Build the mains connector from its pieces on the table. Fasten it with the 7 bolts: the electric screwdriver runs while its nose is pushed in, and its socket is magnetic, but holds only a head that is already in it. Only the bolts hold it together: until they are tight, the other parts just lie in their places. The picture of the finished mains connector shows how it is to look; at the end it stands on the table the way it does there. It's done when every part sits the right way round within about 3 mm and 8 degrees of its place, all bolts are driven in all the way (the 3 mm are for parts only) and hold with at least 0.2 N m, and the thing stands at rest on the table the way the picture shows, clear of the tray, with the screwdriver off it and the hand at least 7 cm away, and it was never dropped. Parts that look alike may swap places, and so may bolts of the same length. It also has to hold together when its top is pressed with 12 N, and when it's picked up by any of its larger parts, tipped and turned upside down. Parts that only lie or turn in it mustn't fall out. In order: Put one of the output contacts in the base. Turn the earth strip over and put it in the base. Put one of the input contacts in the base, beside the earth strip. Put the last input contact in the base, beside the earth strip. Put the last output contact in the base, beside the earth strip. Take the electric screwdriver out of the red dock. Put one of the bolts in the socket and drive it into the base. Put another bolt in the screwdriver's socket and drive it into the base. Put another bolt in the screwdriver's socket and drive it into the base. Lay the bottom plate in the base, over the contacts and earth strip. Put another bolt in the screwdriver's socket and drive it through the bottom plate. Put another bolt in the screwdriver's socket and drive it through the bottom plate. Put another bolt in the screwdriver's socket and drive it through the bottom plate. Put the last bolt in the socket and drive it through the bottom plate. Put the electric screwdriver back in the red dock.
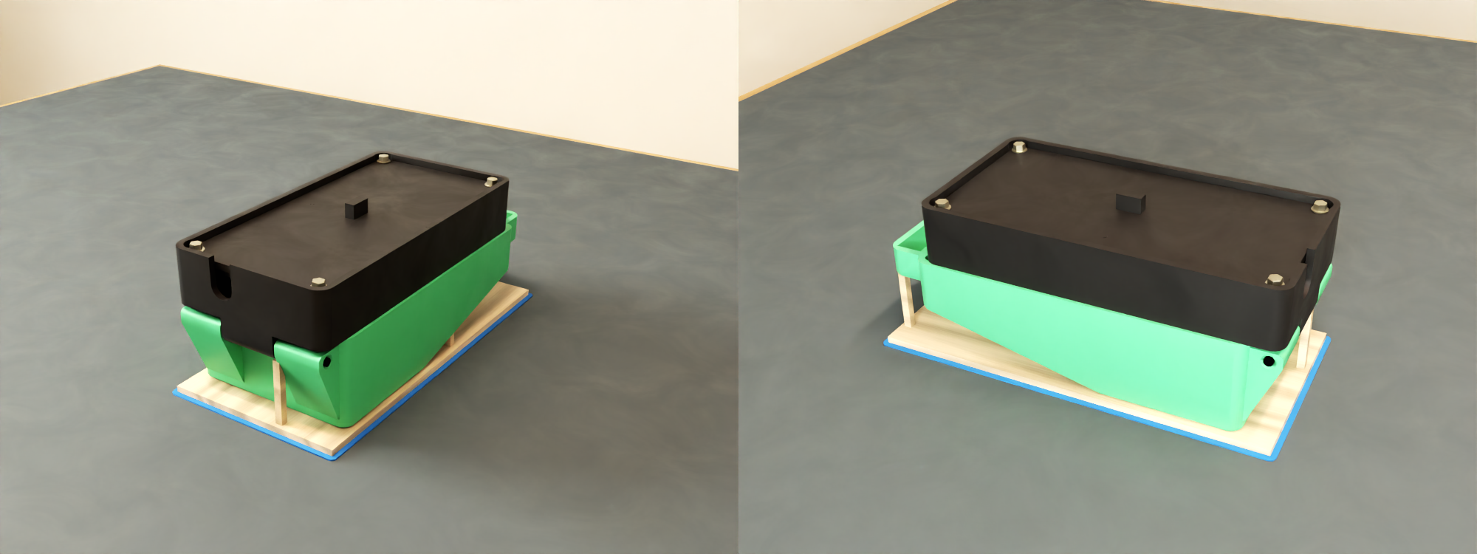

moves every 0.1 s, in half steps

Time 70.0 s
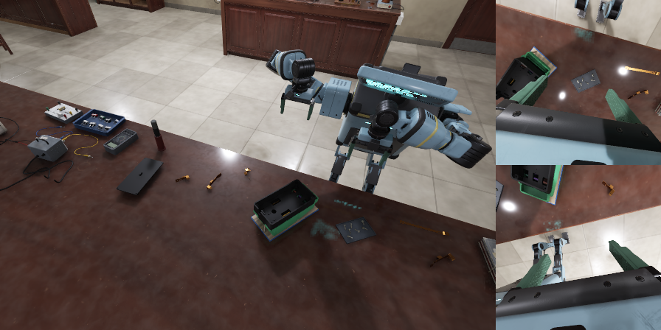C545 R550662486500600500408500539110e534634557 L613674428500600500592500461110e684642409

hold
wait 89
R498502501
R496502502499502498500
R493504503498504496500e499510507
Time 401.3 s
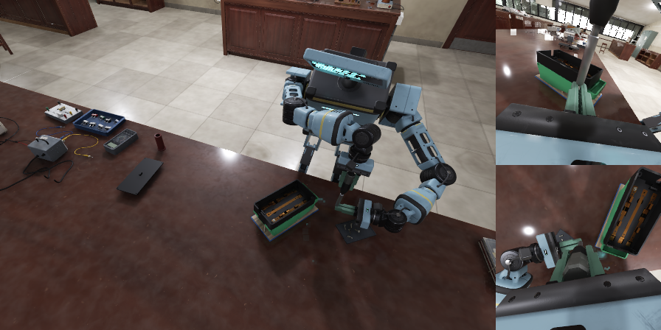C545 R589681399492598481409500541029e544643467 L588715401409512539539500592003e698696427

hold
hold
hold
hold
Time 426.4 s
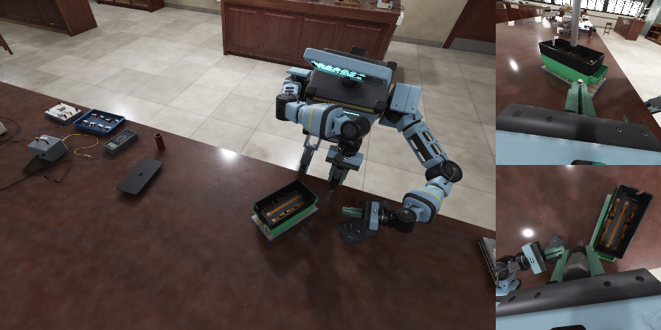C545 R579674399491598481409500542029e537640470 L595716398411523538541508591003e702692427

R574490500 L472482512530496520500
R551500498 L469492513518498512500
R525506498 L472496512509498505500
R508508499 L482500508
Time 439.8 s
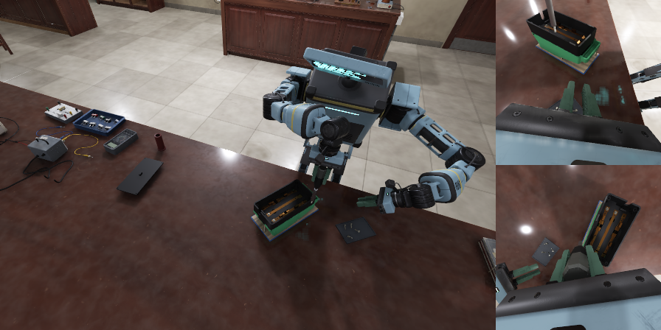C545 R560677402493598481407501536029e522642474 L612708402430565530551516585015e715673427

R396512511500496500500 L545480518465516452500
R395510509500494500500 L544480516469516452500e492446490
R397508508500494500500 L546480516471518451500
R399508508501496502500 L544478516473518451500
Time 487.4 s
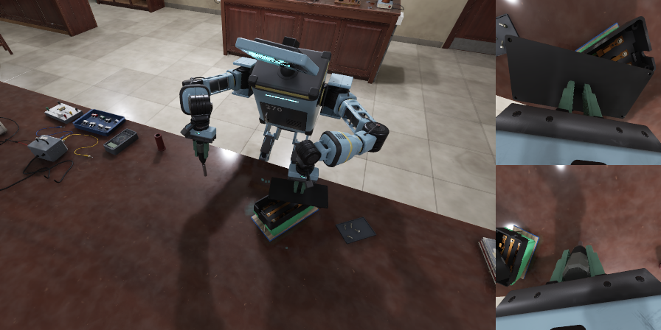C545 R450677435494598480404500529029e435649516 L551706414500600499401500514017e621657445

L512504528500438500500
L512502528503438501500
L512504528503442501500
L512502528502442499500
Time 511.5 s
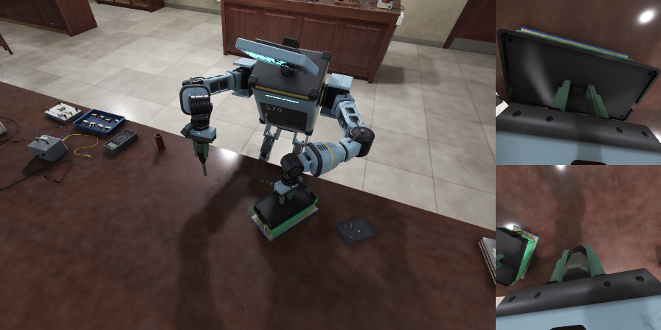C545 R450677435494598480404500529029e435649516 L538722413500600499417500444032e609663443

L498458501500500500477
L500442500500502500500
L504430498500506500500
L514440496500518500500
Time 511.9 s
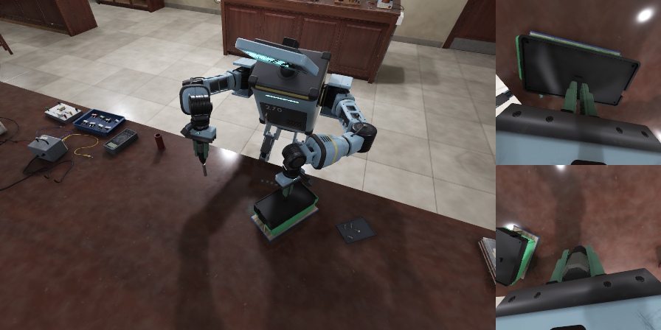C545 R450677435494598480404500529029e435649516 L539708413500600499415500447008e609657444

L524468494500536500500
L533494491500550500500
L540508487500558500500
L541516489500562500500
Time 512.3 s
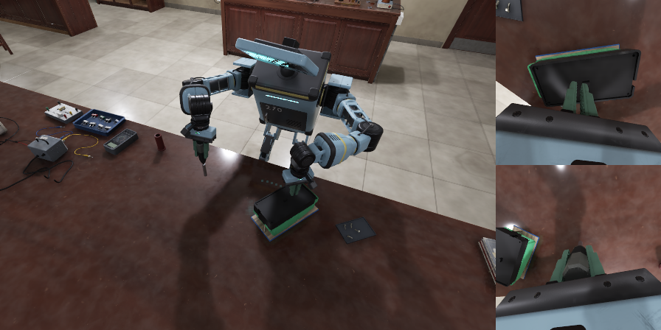C545 R450677435494598480404500529029e435649516 L546707410500600499401500483008e615656444

L539518490500560500500
L539518490499560498500
L539516490499562498500
L539516490502564499500
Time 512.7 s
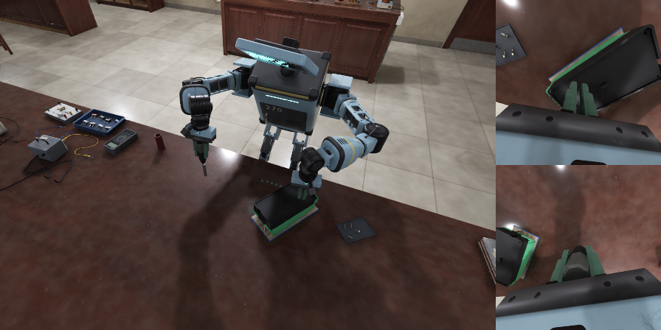C545 R450677435494598480404500529029e435649516 L555711408500600499404501529008e622659445

L539518490502564499500e531504507
L539518490500562500500
L539516490500560500500
L539516490500560500500
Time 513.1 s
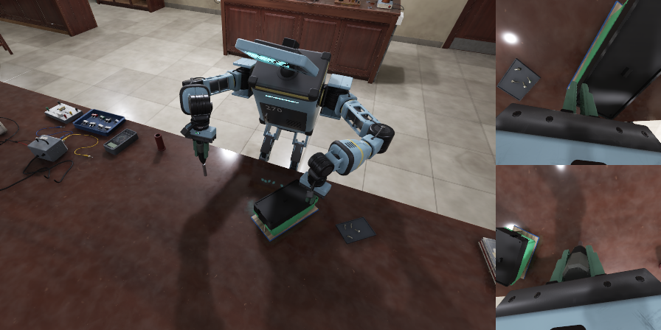C545 R450677435494598480404500529029e435649516 L563714406500600500428500569008e628660446

L539518490500562500500
L538518488500564500500
L538516488500564500500
L539516490500564500500
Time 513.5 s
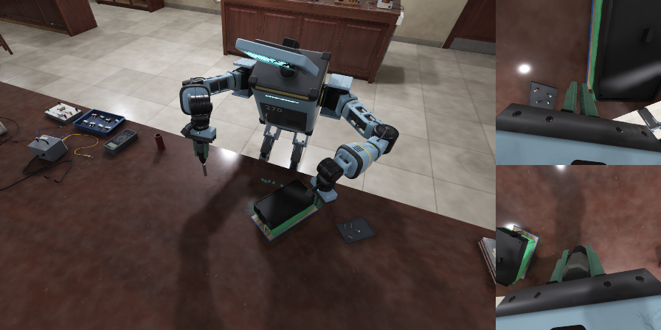C545 R450677435494598480404500529029e435649516 L572718403500600500468500595008e634663448

L540518492500564500500e525502509
L540518492500564500500
L537514491500560500500
L537516491499560498500
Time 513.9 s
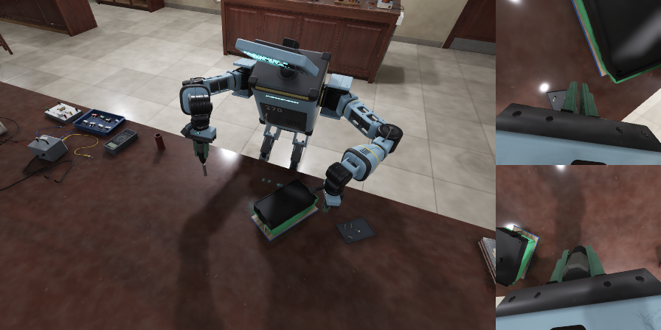C545 R450677435494598480404500529029e435649516 L580722401500600500514500599008e639664450

L539516490499562498500
L541516489500564500500
L541518489500564500500
L539518490500562500500
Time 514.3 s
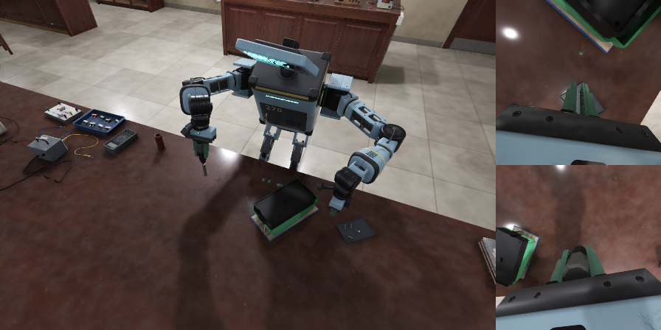C545 R450677435494598480404500529029e435649516 L589726399500600499558500581008e644666452

L538518488500560500500
L538518488500560500500e515500509
L539518490500562500500
L539518490500564500500
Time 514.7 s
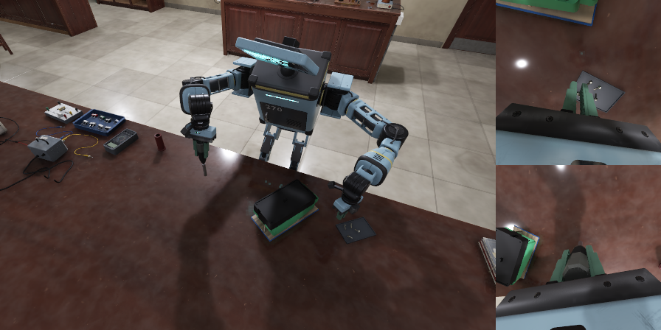C545 R450677435494598480404500529029e435648516 L596729397500600499585500552008e648666454

L541520489500564500500
L540518487500562500500
L537520489500556500500
L528528495500542500500
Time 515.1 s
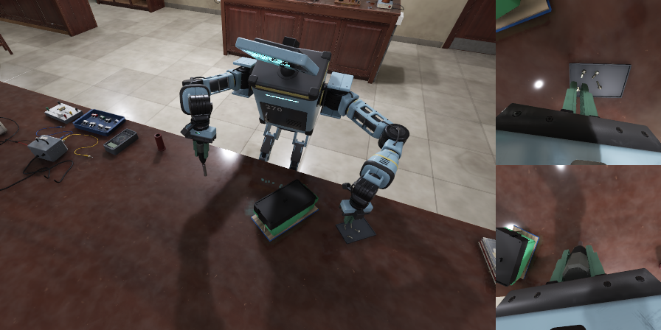C545 R450677435494598480404500529029e435648516 L605734394500600500600500505008e651668456

L516536498499526498500
L506534500499512498500
L500528500500504500500
L499516498
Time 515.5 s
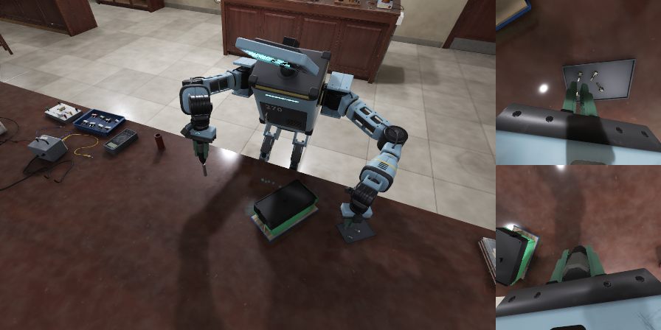C545 R450677435494598480404500529029e435648516 L607741394500600500600500496008e650671456

L500506500
hold
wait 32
L500504500
L502510499500498500500
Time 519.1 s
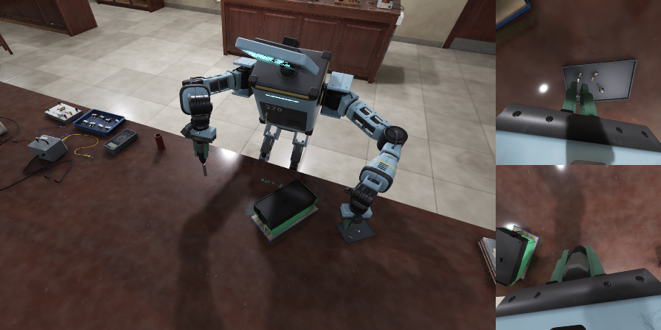C545 R450677435494598480404500529029e435648516 L607741394500600500600500496008e650671456

L502512499
L500512500500498500500
L500512500500498500500
L501512502500496500500
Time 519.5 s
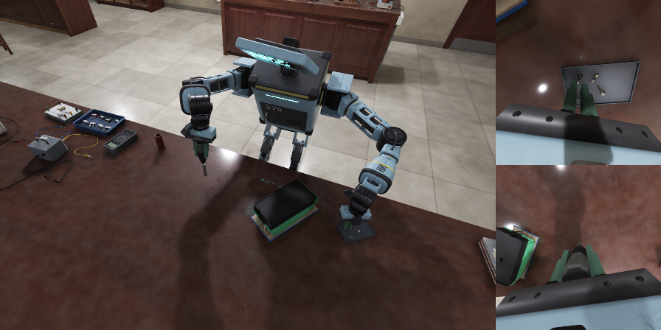C545 R450677435494598480404500529029e435648516 L607744394500600500600500498008e650672456

L501510502
L500510500
L500512500
L500512500
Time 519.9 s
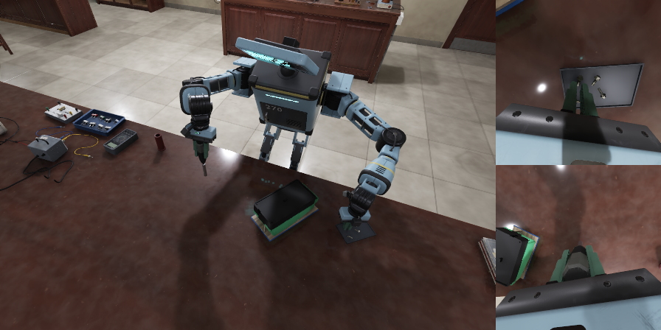C545 R450677435494598480404500529029e435648516 L607747394500600500600500499008e650673456

L500508500
L499504503
L500504506
L502506506
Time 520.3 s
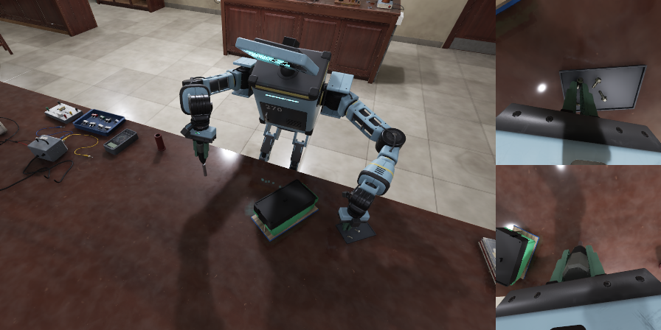C545 R450677435494598480404500529029e435648516 L607748395500600500600500499008e650674456

L501506502500498500500
L500506500
L500506500
hold
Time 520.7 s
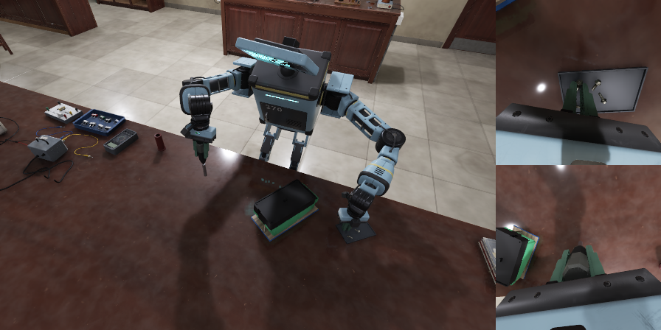C545 R450677435494598480404500529029e435648516 L607749395500600500600500500008e650674456

hold
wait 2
L500502500500500500492
hold
hold
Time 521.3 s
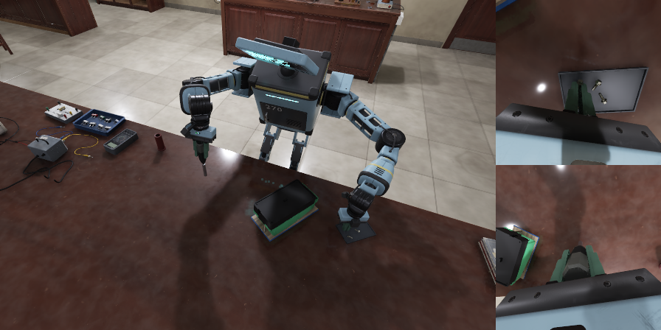C545 R450677435494598480404500529029e435648516 L607749395500600500600500500004e650674456

hold
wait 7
L501498502
L503490501
L499468498e506480500
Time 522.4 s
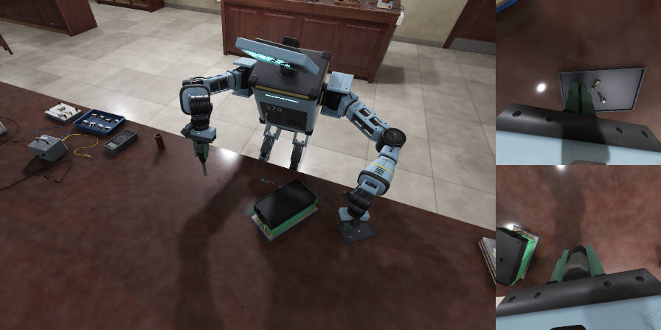C545 R450677435494598480404500529029e435648516 L607748395500600500600500500003e650674456

L496446500
L498430501
L501422497
L502436499
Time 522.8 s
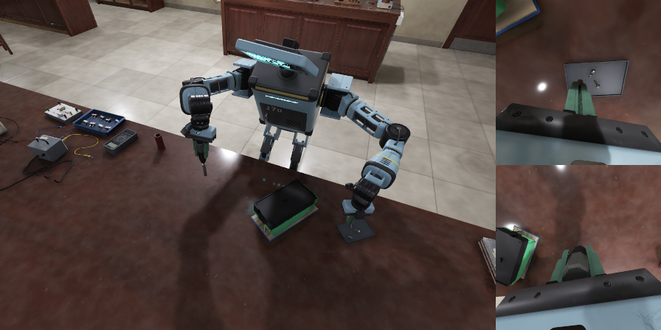C545 R450677435494598480404500529029e435649516 L607733394500600500600500500003e652668456

L501456502
L501478502
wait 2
L500500500
hold
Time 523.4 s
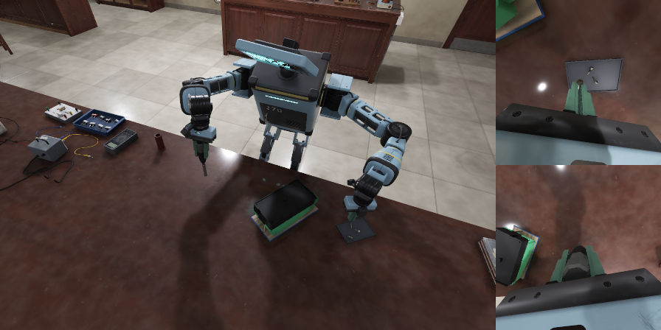C545 R450677435494598480404500529029e435649516 L607729395500600500600500500003e653666456

B500502501
B501507505
B502512509
B502518513
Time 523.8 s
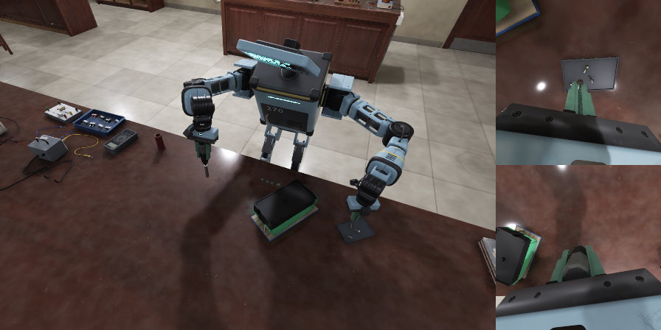C545 R454677432495598480404501527029e438649513 L611728394500600500600500501003e656666456

B503523516
B503527519
B504530522
B504533524
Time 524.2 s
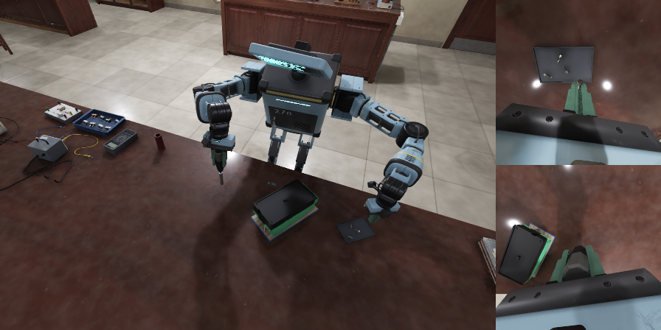C545 R472677421496598480402500522029e451649501 L631728392500600500600500507003e672666457

B504535526
B504536526
B504536526
B504535526
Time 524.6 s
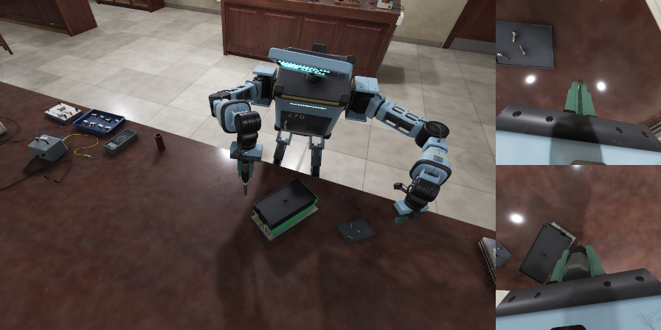C545 R498677407497598480401500514029e470649485 L659729391500600500599500515003e695666459

B504534525
B504531523
B503528520
B503524518
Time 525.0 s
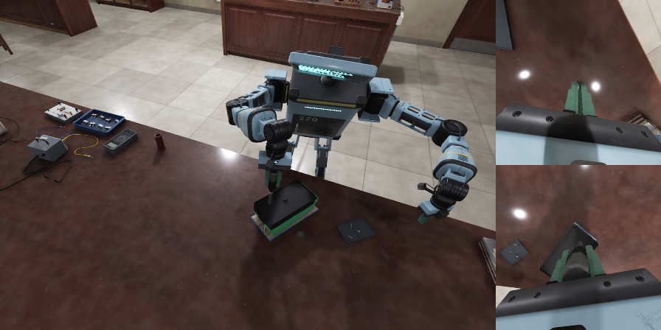C545 R519677398499598480400500508029e489649472 L681729392500600500598500521003e714666462

B503520514
B502515511
B501510507
hold
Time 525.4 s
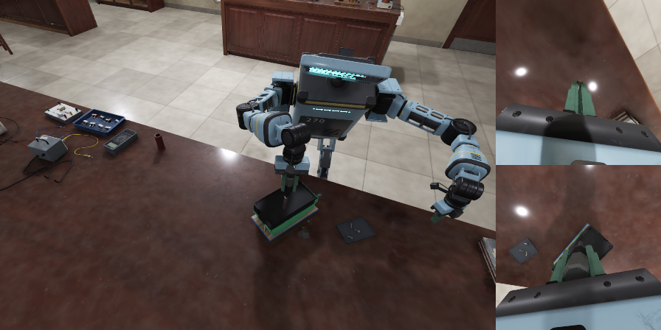C545 R534677392499598480400500504029e498649467 L696729393500600500597500525003e724666464

hold
hold
hold
hold
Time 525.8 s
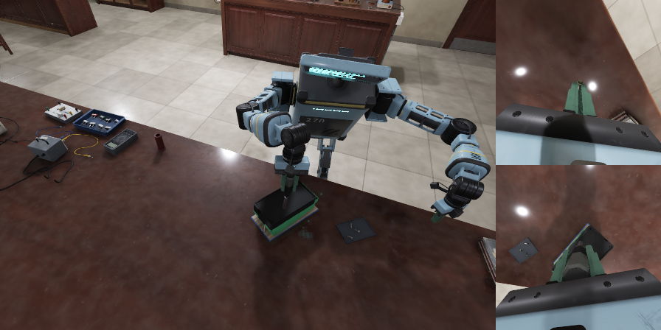C545 R533677392500598480400500504029e498649467 L695728393500600500597500525003e724666464

hold
hold
hold
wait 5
R505498502 L492500501502498504500
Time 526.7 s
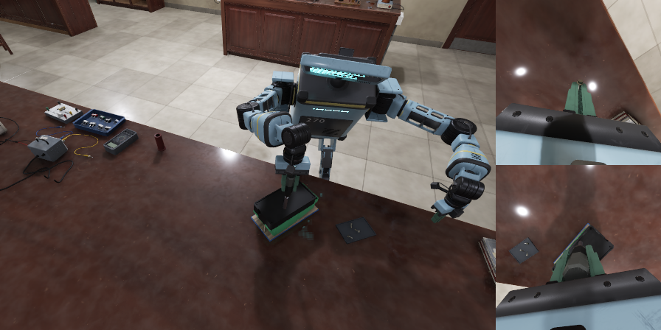C545 R534677392500598480400500504029e498649467 L696728393500600500597500525003e724666464

R516498502 L480498504502492510500
R533496506 L461496505503484518500
R551494509500498500500 L438492508506476530500
R566492512 L420490510510468539500
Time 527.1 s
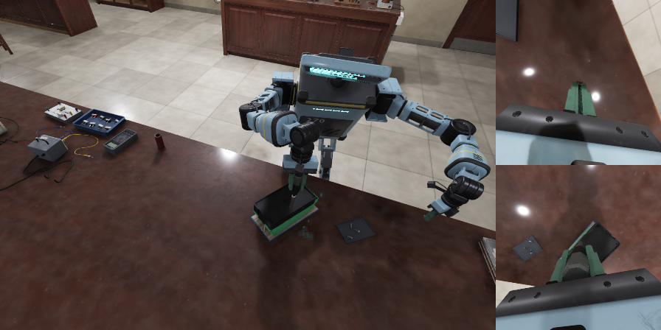C545 R542676393500598480400500503029e501649465 L685727395483598503591515539003e724667464

R575492514500498500500 L408486513515464546500
R580492514 L403486512519464546500
R582492515500498500500 L405486512521466545500
R584490515 L408486513523468545500e494516496
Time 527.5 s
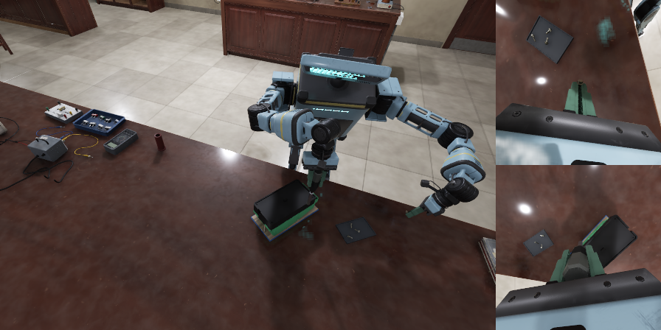C545 R558675396500598480400500502029e510647462 L667725397454588507571532562003e723671464

R583488513500498500500 L408484513527470543500
R581490512 L409482510529472542500
R576494511500498500500 L411484509530474541500
R576492511 L412482509532476541500
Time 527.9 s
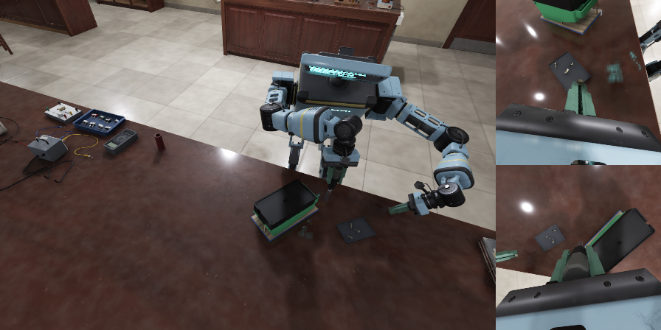C545 R577673399500598480400500500029e522644459 L644721400424564512542534584003e721676462

R578494511499498498500 L417484509535478542500e485530489
R581494512 L417484509535482542500
R583490513500498500500 L413482510537484541500
R582486514 L411480511539486540500
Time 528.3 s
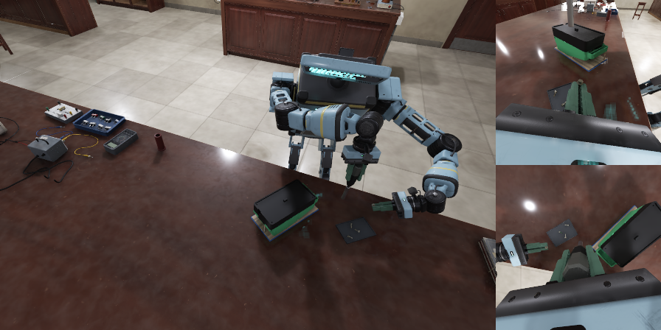C545 R595672401500598480400500499029e536643458 L626717402407535514521517596003e716684460

R573494513500498500500 L415484514538488538500
R558500510 L423486513531492533500
R542506508500498500500 L436490512522496521500
R526508506 L452496509511498511500
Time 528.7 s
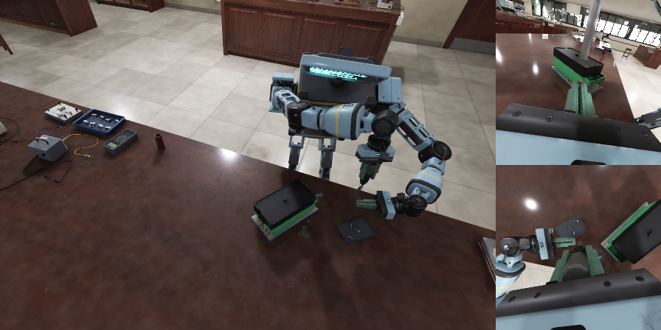C545 R606672403500598480400500498029e548642459 L611714405402513514515501599003e710693458

R512510504 L469500504
R503506501 L484500502
R500502500 L494500500
hold
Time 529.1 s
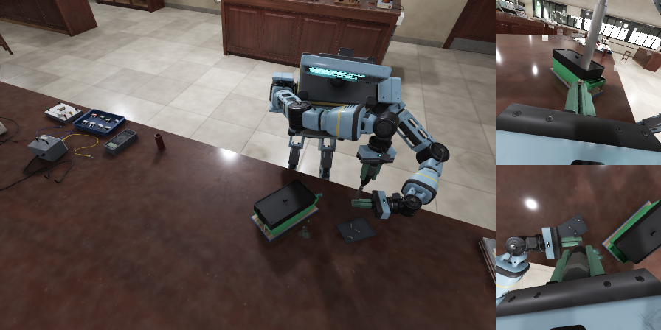C545 R608674403501598480400500498029e549642459 L607715405402512514514500599003e708695457

hold
L500500500
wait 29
R501504502
R501512502
R501518502
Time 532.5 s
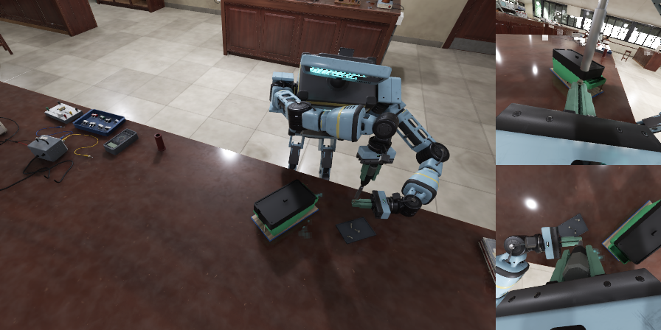C545 R608675403501598480400500498029e548643459 L607715405402512514514500599003e708695457

R501520502
R500516500
R500510500
R500508500
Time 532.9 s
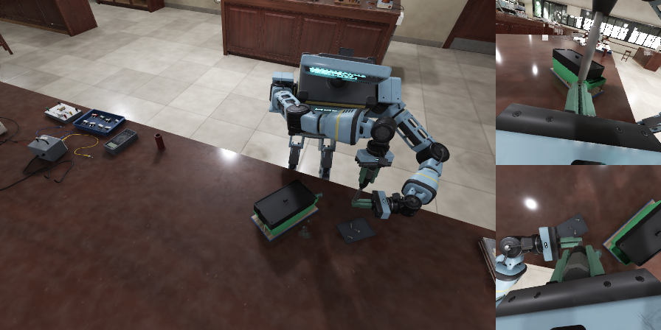C545 R608679403501598480400500498029e547645458 L607715405402512514514500599003e708695457

R500506500
R500506500
R501506502
R501506502 L500498500
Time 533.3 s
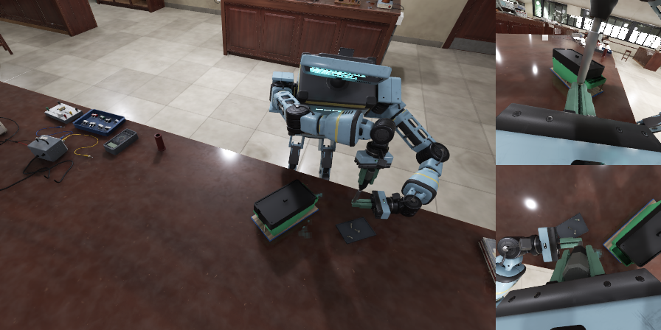C545 R608680403500598480400500498029e547646458 L607715405402512514514500599003e708695457

R501508502
R500508500
R500508500
hold
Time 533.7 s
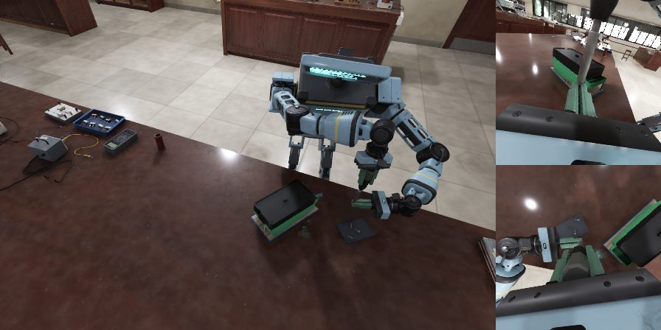C545 R608681403501598480400500498029e547646458 L607715405402513514514500599003e708694457

hold
hold
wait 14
R501502502
R501500502 L500498500501500502514
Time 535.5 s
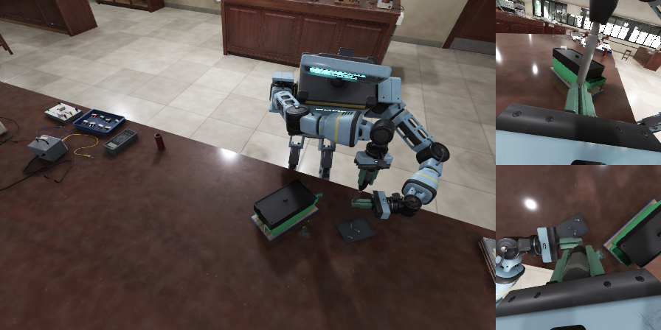C545 R608681403500598480400500498029e547647458 L607715405402513514514500599003e708694457

R500498500 L500498500501500502512
R501496497
hold
R501496502
